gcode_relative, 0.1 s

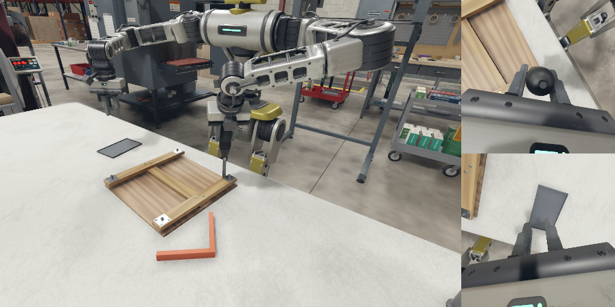R 410 -311 172, 0 0 -100, 58 -82 0, 24. L 328 142 180, -31 -31 -90, -71 71 0, 36. Base. Camera 857 522 481, -73 -49 -48, -58 82 4

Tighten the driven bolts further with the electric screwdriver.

T2 G91 G1 X-0.1 Y-0.3 Z-2.1 A0.0 B0.0 C0.0 S25.8
